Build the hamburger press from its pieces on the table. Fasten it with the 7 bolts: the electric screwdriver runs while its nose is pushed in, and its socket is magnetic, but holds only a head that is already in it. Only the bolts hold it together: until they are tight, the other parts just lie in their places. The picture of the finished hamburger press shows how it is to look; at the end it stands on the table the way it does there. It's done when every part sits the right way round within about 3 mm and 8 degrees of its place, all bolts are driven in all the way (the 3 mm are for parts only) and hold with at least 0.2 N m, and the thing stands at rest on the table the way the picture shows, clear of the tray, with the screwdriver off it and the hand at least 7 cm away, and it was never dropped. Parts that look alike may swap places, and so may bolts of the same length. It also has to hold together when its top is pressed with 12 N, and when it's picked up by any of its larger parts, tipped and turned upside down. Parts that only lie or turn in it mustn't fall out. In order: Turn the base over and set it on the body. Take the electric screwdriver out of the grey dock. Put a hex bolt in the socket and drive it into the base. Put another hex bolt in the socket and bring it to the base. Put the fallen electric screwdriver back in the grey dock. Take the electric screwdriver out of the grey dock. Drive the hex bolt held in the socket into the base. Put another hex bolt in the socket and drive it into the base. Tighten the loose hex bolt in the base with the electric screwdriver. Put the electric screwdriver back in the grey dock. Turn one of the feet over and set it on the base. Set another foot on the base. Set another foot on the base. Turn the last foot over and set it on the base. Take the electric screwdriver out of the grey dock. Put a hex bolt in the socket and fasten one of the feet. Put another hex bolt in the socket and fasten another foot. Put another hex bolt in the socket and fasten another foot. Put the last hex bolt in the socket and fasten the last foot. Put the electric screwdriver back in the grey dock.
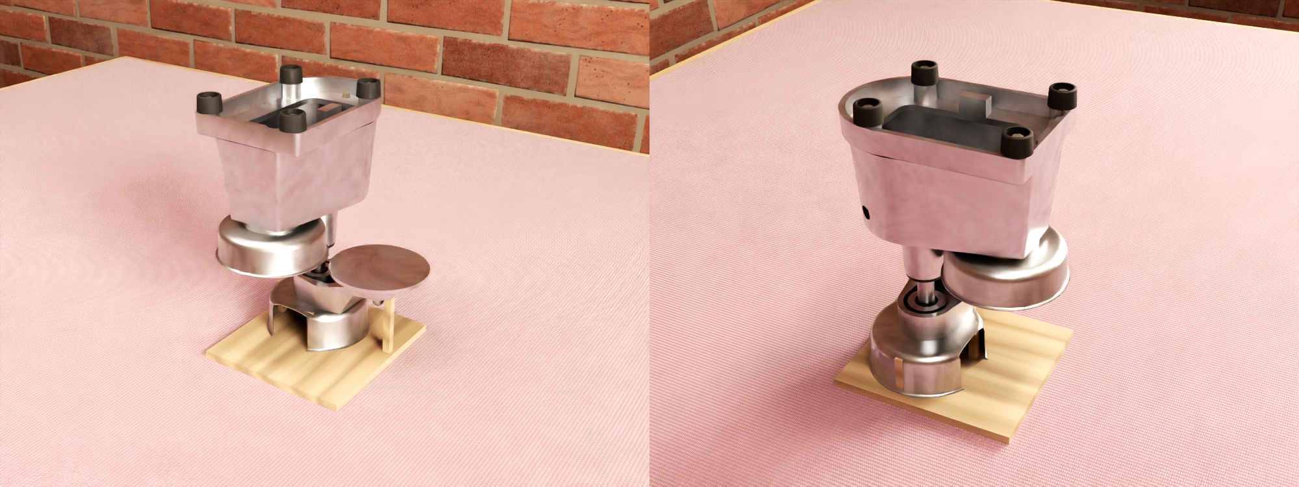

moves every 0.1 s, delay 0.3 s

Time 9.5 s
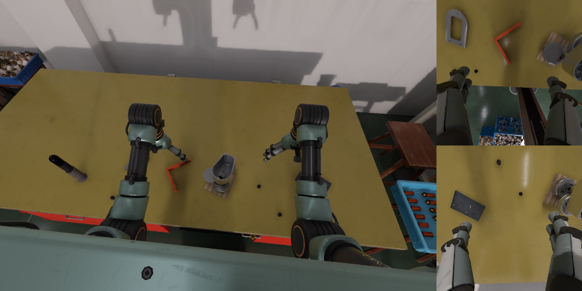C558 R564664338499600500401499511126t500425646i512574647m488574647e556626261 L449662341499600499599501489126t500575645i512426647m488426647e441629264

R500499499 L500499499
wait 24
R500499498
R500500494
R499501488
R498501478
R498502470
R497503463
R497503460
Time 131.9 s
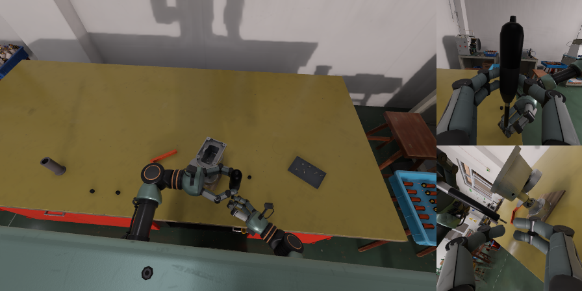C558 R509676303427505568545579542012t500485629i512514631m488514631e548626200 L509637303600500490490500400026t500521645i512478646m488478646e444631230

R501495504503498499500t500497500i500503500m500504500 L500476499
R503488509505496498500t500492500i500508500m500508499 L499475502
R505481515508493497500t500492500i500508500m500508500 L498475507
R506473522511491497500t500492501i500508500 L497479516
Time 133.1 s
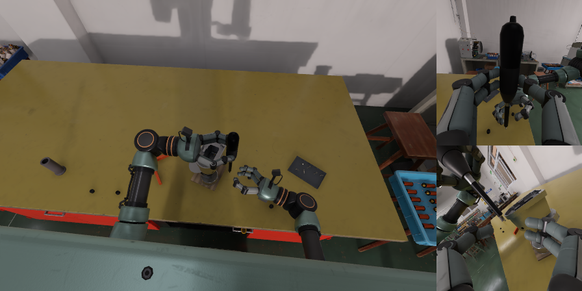C558 R515654322410495544535551578048t500467629i512532631m488532631e561632224 L506620326599501488488500401026t500521645i512478646m488478646e441631257

R509458532517486495500 L495500536
R509459532517487495500 L496501525500500501500
R507460531516488495500 L498501515
R501463527514489495500 L499500506
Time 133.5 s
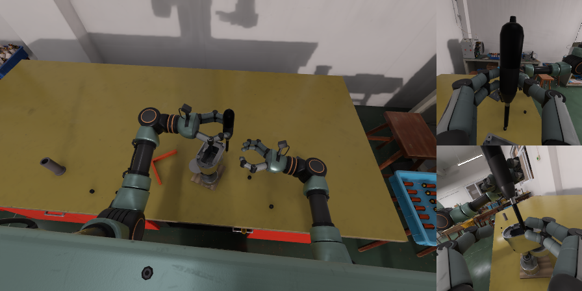C558 R518637335403494523521528594048t500467629i512532631m488532631e567630246 L504620345599500487487500401026t500521645i512478646m488478646e440625275

R493470522512491496500
R486480513508494497500
R482488506504496499500
R482494501502498499500
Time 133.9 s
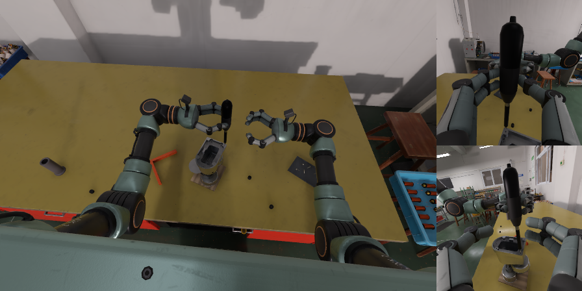C558 R520623346400498506506506600048t500467629i512532631m488532631e568622266 L503621351599501487487500401026t500521645i512478646m488478646e439623279

R486498499
R492499499
R497499499
hold
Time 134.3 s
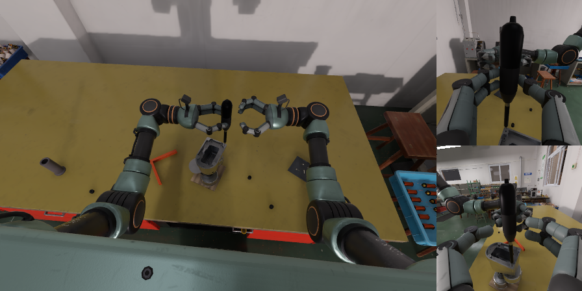C558 R514619350400500501501500600048t500467629i512532631m488532631e564621271 L504621351599501487487500401026t500521645i512478646m488478646e440623279

hold
hold
hold
hold
hold
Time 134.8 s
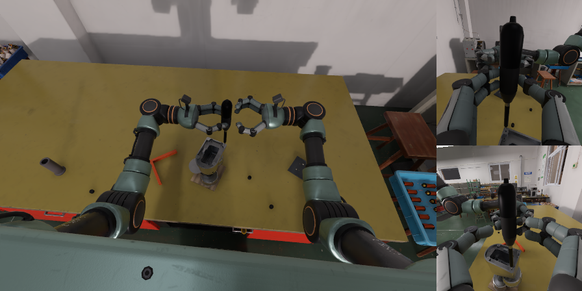C558 R512619350400500501501500600048t500467629i512532631m488532631e563621271 L503621351599501487487500401026t500521645i512478646m488478646e440623279

hold
hold
hold
hold
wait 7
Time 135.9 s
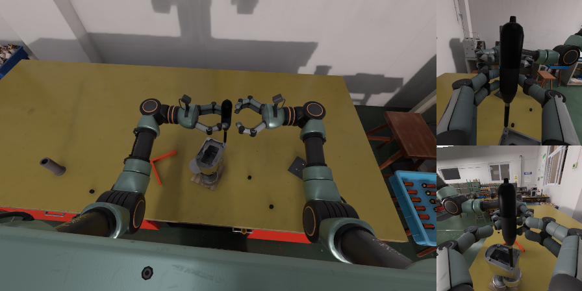C558 R512619350400500501501500600048t500467629i512532631m488532631e563621271 L503621351599501487487500401026t500521645i512478646m488478646e440623279

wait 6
L499499499
L498500499
L497501500i500519493
L495503500
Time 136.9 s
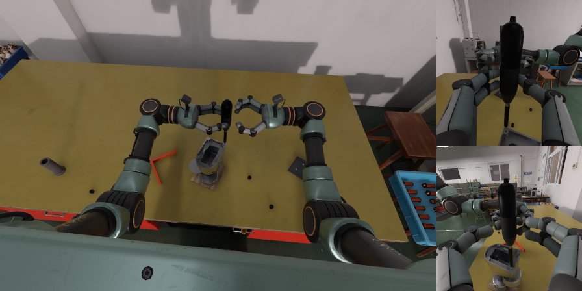C558 R512619350400500501501500600048t500467629i512532631m488532631e563621271 L503621351599501487487500401026t500521645i512478646m488478646e440623279

L494504501
L494504501
L496503500
L497504500m500519493
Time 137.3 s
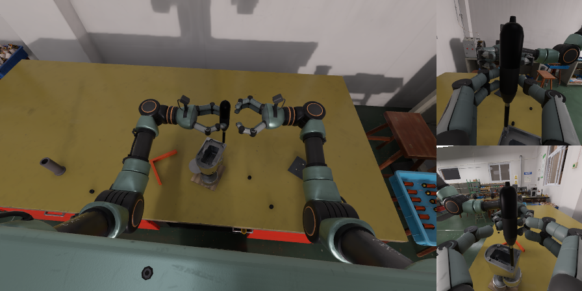C558 R512619350400500501501500600048t500467629i512532631m488532631e563621271 L502623352599501487487500401026t500521645i512478646m488478646e438623279

Lt500475489
hold
L499502499
hold
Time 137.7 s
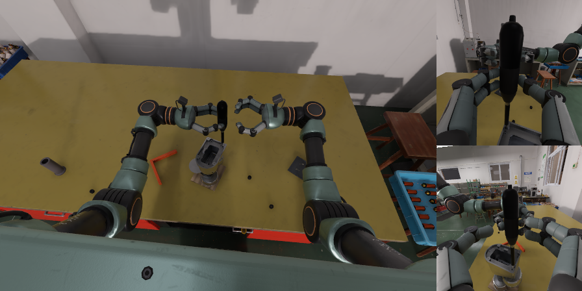C558 R512619350400500501501500600048t500467629i512532631m488532631e563621271 L500624353599500487487500401026t500521645i512478646m488478646e438622281

hold
hold
hold
hold
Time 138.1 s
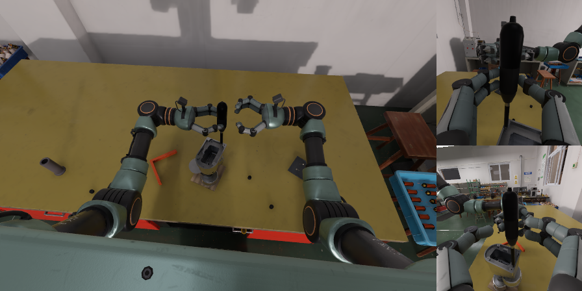C558 R512619350400500501501500600048t500467629i512532631m488532631e563620271 L500625352599501487487500401026t500521645i512478646m488478646e437623280

hold
hold
hold
hold
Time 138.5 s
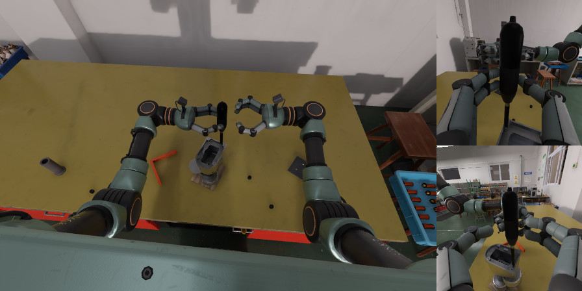C558 R512619350400500501501500600048t500467629i512532631m488532631e563621271 L500625352599501487487500401026t500521645i512478646m488478646e437623280

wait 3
L500500499
L500501498
L500501498
hold
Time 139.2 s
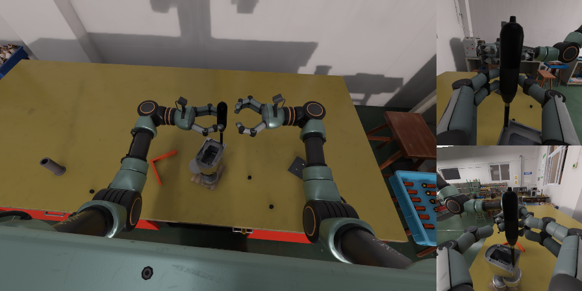C558 R512619350400500501501500600048t500467629i512532631m488532631e563621271 L500625352599501487487500401026t500521645i512478646m488478646e437623280

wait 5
L500498499
L500499499
L500501499
L500502499
L500503499
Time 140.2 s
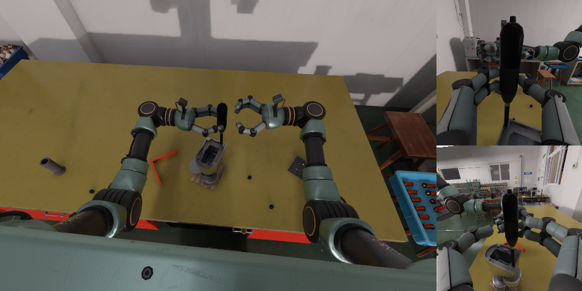C558 R512619350400500501501500600048t500467629i512532631m488532631e563621271 L500625352599501487487500401026t500521645i512478646m488478646e438623280

L500502499
L500501499
hold
L500500498
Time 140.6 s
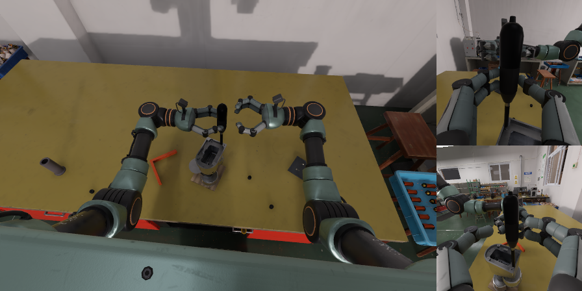C558 R512619350400500501501500600048t500467629i512532631m488532631e563621271 L500627352599501487487500401026t500521645i512478646m488478646e438622280

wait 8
L499501499
hold
L499502499
L499502499
